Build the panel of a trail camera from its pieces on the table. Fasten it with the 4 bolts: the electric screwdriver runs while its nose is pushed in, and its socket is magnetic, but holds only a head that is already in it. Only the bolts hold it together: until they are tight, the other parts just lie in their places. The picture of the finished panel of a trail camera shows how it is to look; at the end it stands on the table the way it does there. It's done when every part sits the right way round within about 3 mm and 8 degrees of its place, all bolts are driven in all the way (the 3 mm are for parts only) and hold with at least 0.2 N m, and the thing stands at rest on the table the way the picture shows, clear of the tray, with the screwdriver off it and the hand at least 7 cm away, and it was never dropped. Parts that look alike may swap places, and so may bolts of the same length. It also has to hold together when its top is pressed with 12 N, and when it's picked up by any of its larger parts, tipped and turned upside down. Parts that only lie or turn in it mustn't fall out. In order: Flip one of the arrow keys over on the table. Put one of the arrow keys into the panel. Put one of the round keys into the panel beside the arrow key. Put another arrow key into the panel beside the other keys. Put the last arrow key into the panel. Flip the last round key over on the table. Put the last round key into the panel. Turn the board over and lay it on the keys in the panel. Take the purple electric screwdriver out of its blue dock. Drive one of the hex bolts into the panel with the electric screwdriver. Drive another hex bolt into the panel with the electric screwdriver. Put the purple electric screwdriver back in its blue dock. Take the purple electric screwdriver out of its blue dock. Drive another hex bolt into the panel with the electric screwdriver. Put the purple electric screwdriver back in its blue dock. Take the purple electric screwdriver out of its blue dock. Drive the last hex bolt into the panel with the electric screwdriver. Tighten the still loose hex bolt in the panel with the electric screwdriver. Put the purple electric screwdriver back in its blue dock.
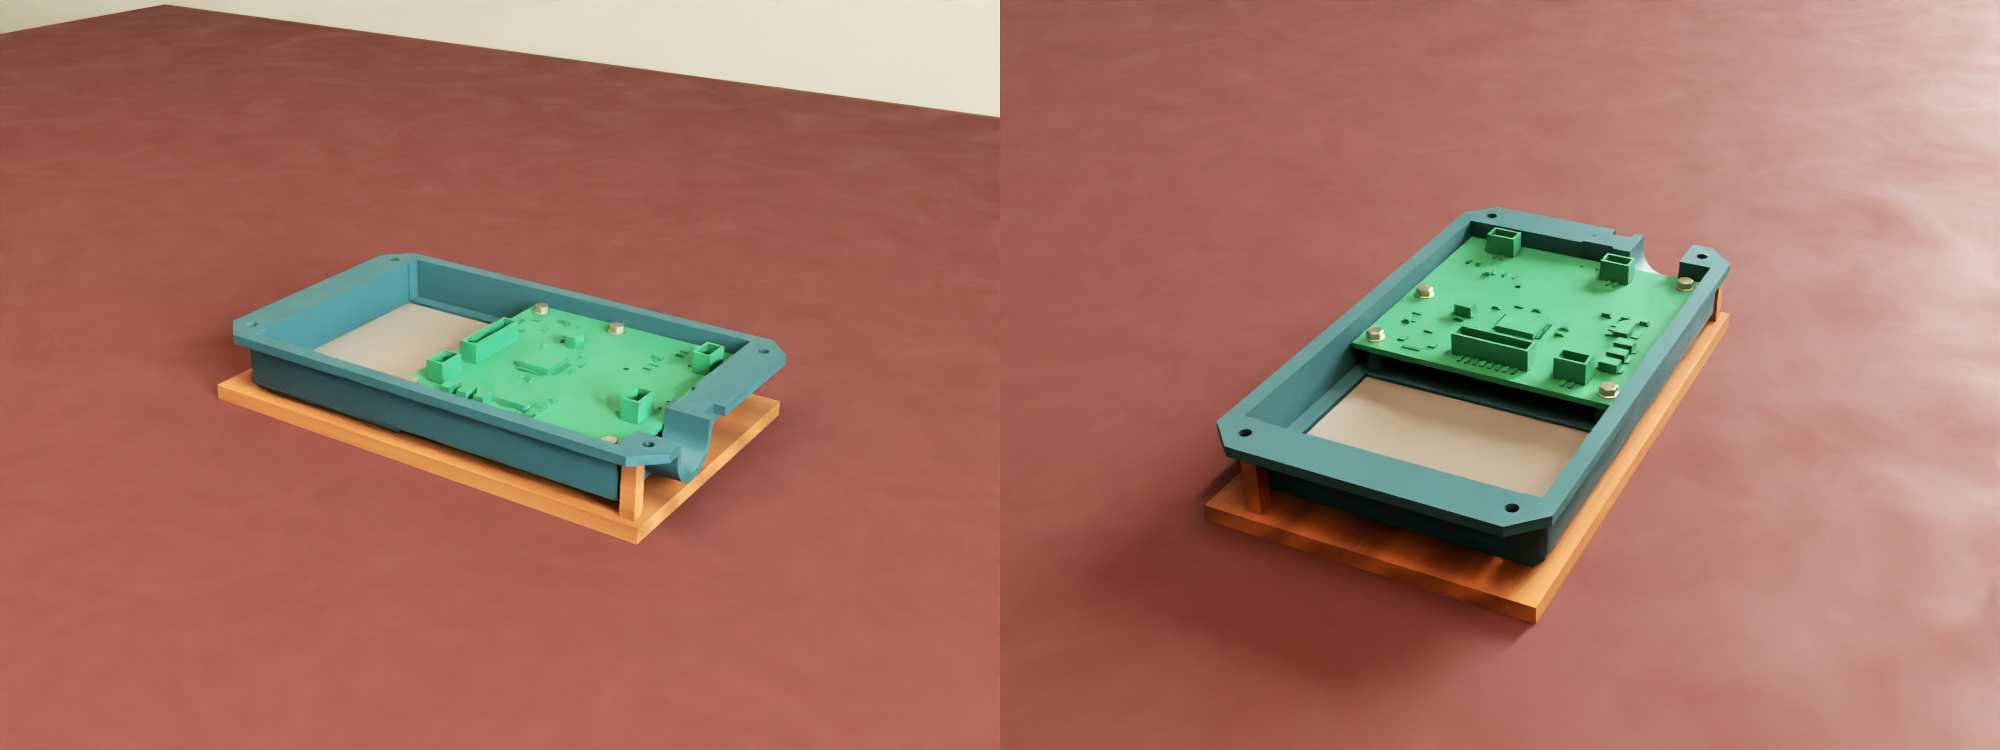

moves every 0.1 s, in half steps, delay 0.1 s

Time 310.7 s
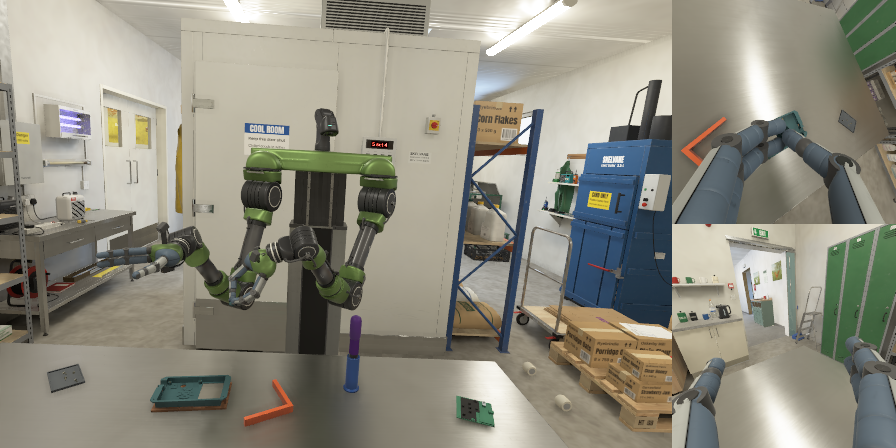C510 R378566450448505415415496552126t500425645i512574647m488574647e416622563 L434593477451577460414465538000t500507644i512493646m488494646e513611551

L394570508524516491500
L400576507528514489500
L406582509531512486500
L410588513532512484500
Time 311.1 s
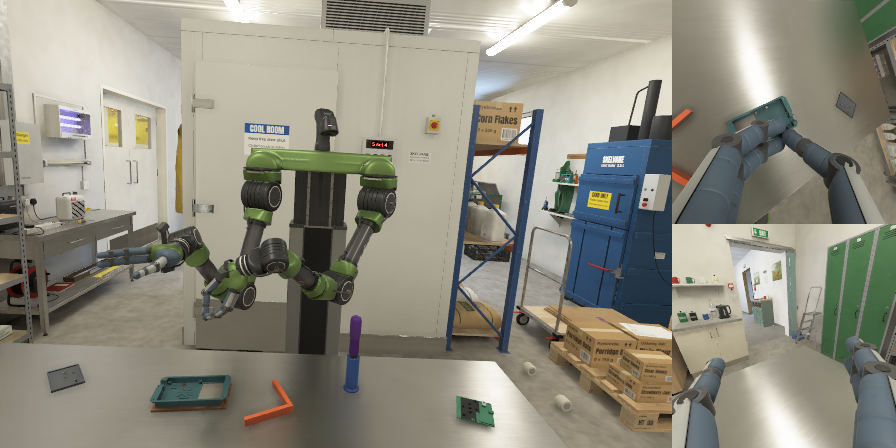C510 R378566450448505415415496552126t500425645i512574647m488574647e417622563 L417605478452585476416464540000t500507644i512493646m488494646e504605548

L420590517534510481500
L430592523536508479500
L446586525534506478500
L462574524530504480500
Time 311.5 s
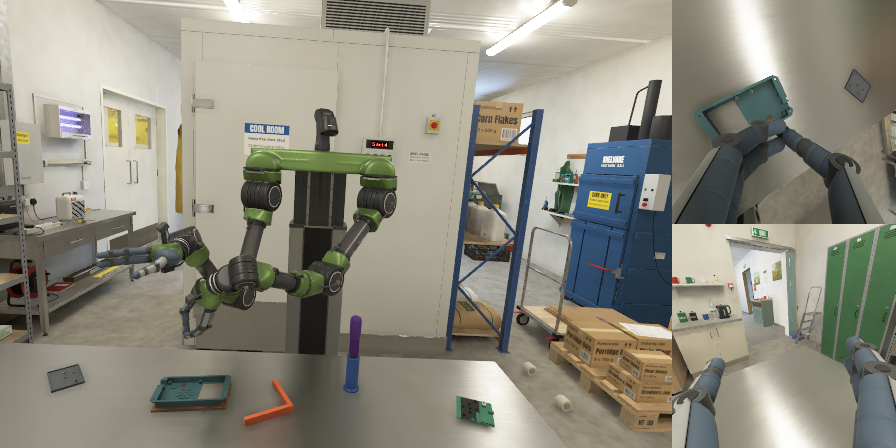C510 R378566450448505415415496552126t500425645i512574647m488574647e417622563 L403621481461592496414465538000t500507644i512493646m488494646e495595543

L476558522525504484500
L487540518517502488500
L495524514512502491500
hold
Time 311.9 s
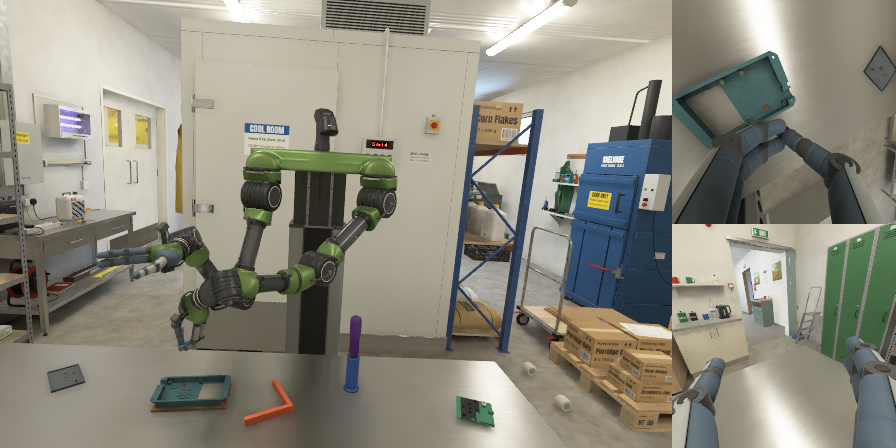C510 R378566450448505415415496552126t500425645i512574647m488574647e417622563 L399630484470595510412468535000t500507644i512493646m488494646e489586539

hold
hold
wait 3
R502504501e498510496 L502504501e498508499
R502516501e498522496 L502516501e498520499
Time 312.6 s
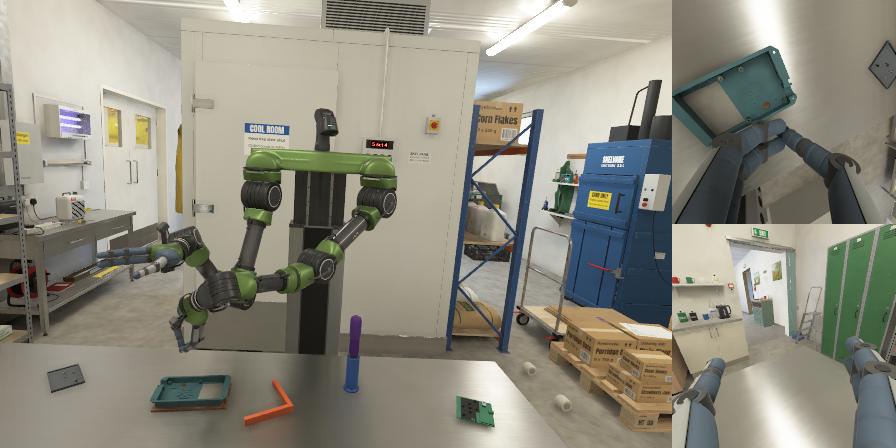C510 R378566450448505415415496552126t500425645i512574647m488574647e417622563 L399631485471595512411469535000t500507644i512493646m488494646e487584538

R502534501e500540497 L503534502e498538499
R502550501e498554499 L503552502e498552499
R503564502e500568500 L503566502e498566499
R503570502e498574499 L502570501e498572499
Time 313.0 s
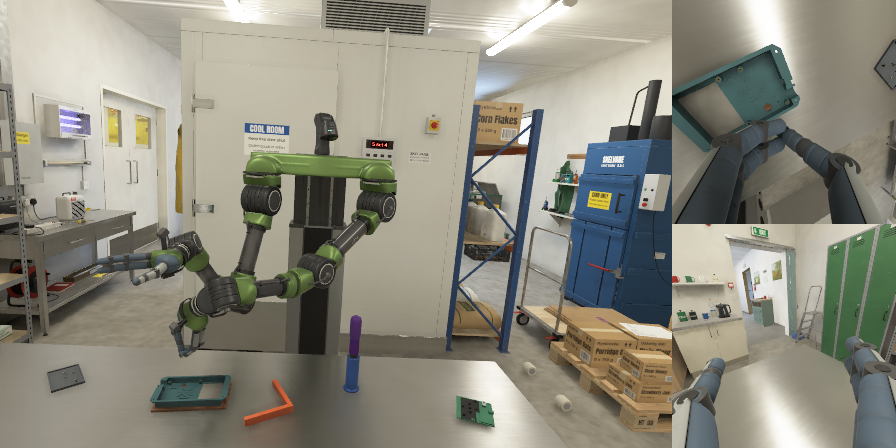C510 R378570450448505415415496552126t500425645i512574647m488574647e416627563 L399636485471595512411469535000t500507644i512493646m488494646e487589538

R502568504e500574497 L502568501e497572498
R502558504e496568495 L500558503500500500500e497564498
R502542504e496556492 L500542503e498550496
R503522502
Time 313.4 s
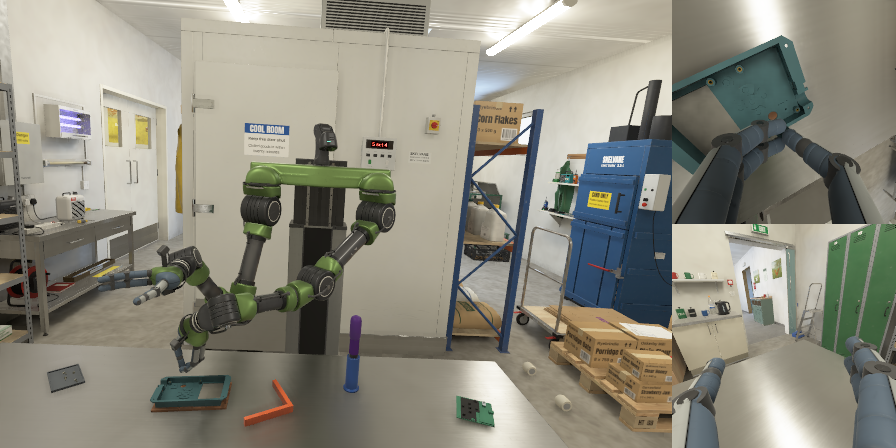C510 R378582450448505415415496552126t500425645i512574647m488574647e417638564 L399648485471595511411469534000t500507644i512493646m488494646e488600538

hold
L503500502
L503500502
hold
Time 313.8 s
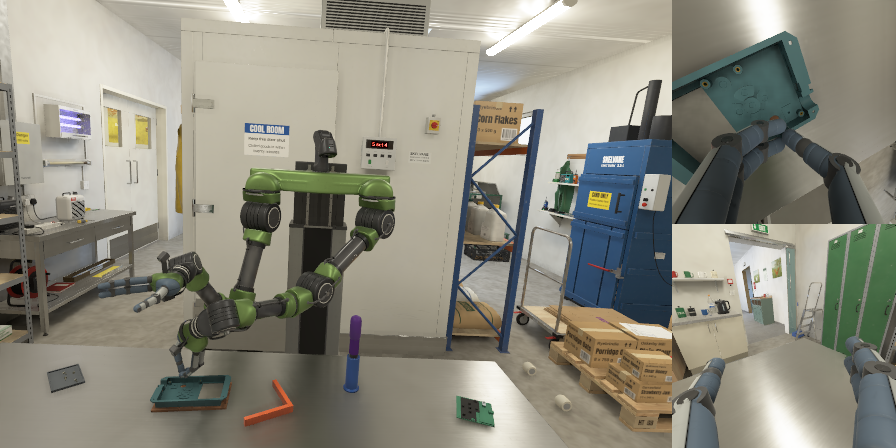C510 R378585450448505415415496552126t500425645i512574647m488574647e416642563 L399651485471595512411469535000t500507644i512493646m488494646e487604538

hold
hold
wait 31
L503502502
L503508502
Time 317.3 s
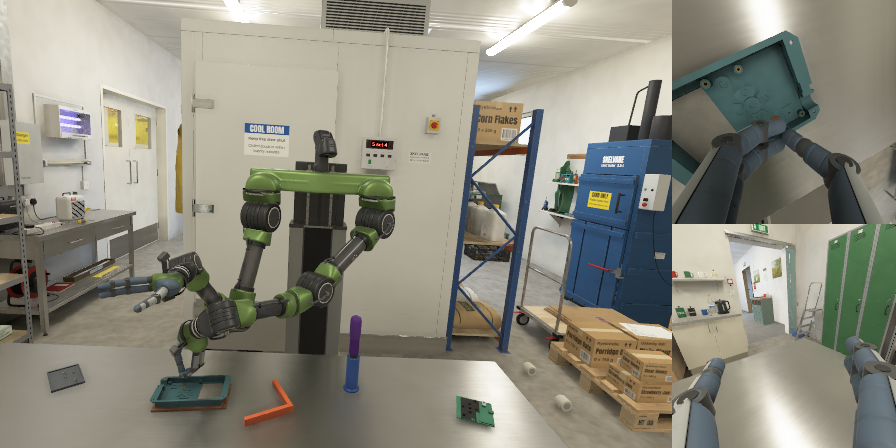C510 R378585450448505415415496552126t500425645i512574647m488574647e416642563 L399651485471595512411469535000t500507644i512493646m488494646e487604538

L504518505
L504526505
L504530505
L503528502
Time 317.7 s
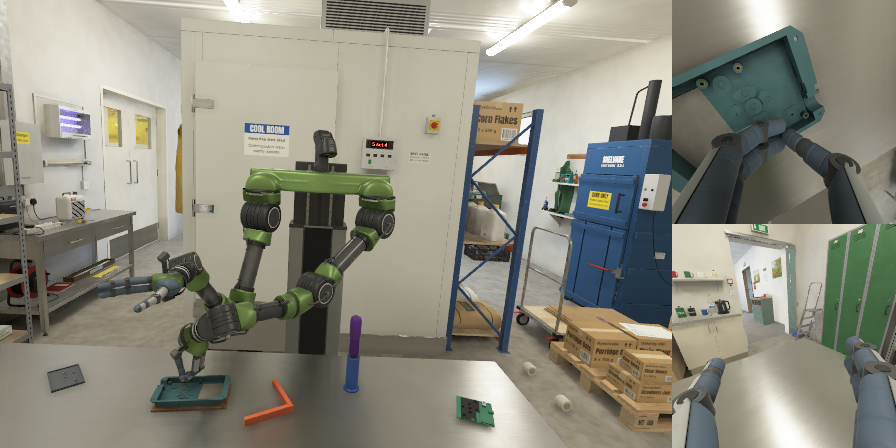C510 R378585450448505415415496552126t500425645i512574647m488574647e416642563 L399654485471595512411469534000t500507644i512493646m488494646e488604538

L503522502
L503514502
L503508502
hold
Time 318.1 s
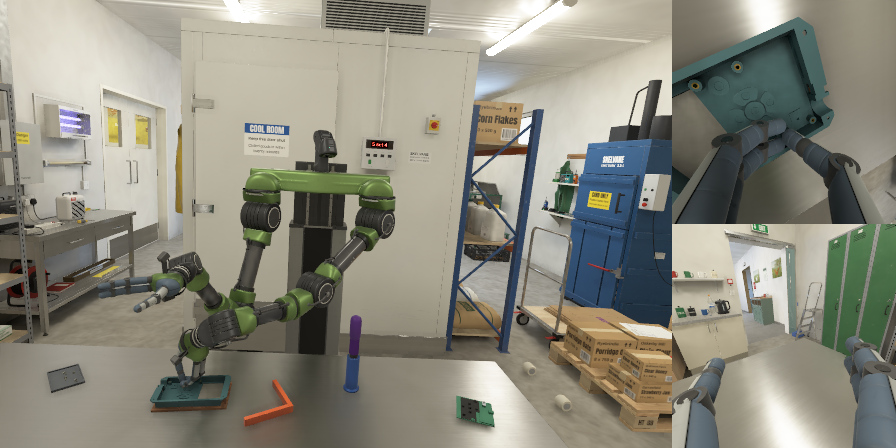C510 R378585450448505415415496552126t500425645i512574647m488574647e416642563 L399658485471595512411469534000t500507644i512493646m488495646e488604538

hold
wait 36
L503500502t500499500i500501500m500499500
Lt500503501i500497500m500496500
Lt500505502i500496501m500495501
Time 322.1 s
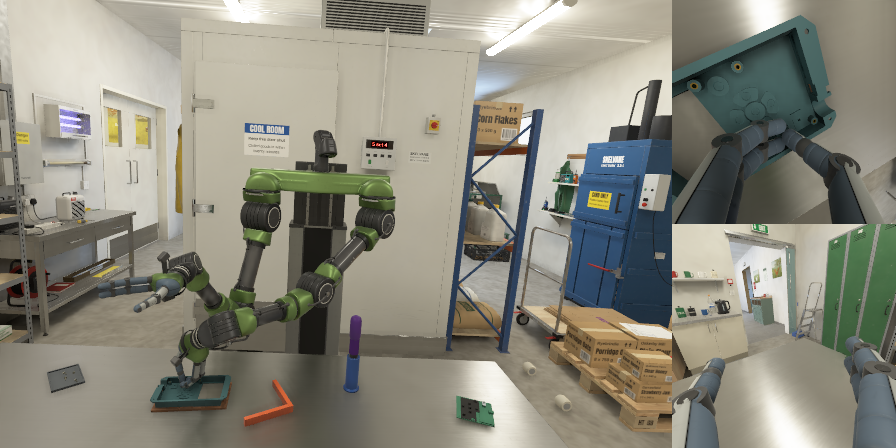C510 R378585450448505415415496552126t500425645i512574647m488574647e416642563 L399659485471595512411469535000t500507644i512493646m488494646e488604538

Lt500505501
hold
Lt500502500i500498500m500498500
Li500497500
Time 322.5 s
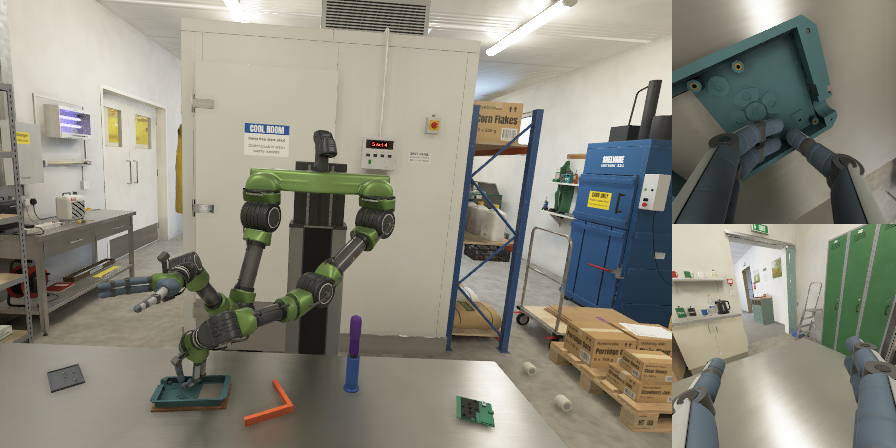C510 R378585450448505415415496552126t500425645i512574647m488574647e416642563 L399659485471595512411469535005t500512646i512490646m488489647e488604538

Lt500501500i500497500
L503494502i500497500m500499500
L503490502t500504500i500494501m500496500
L503482502
L503476502t500505500i500495500m500494500
L507468500t500511500i500490500m500489500
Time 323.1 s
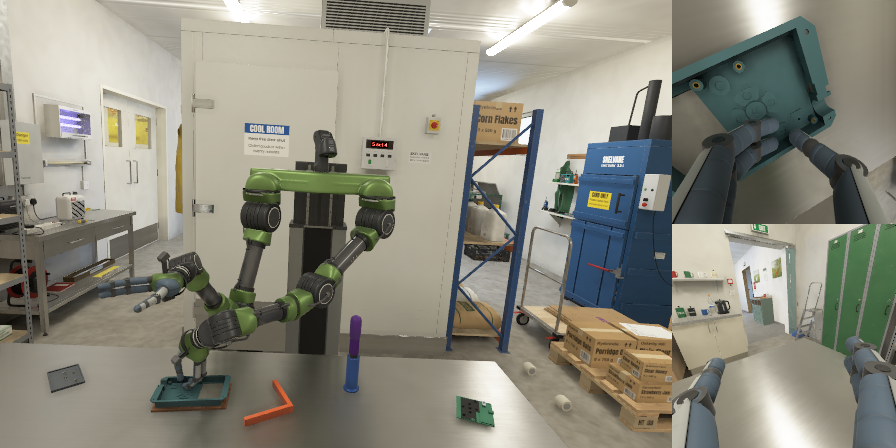C510 R378585450448505415415496552126t500425645i512574647m488574647e416642563 L399658485471595512411469534013t500515646i512485647m488486647e488605538

L508466499t500505500i500496500m500495500
L508470499t500511500i500490500m500489500
L507478500
Li500493500
